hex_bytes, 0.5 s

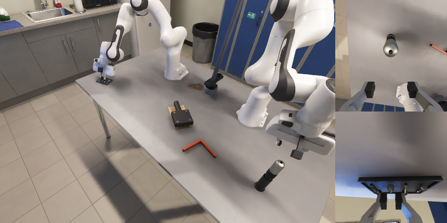R -517 812 1240, -21 88 -42, 90 0 -44, 14. L 478 558 395, 0 100 0, -85 0 52, 56. Camera 841, 1 69 72, 100 -2 0

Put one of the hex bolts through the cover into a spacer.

8277F9845800800800D3E8007FF8008008008004CB
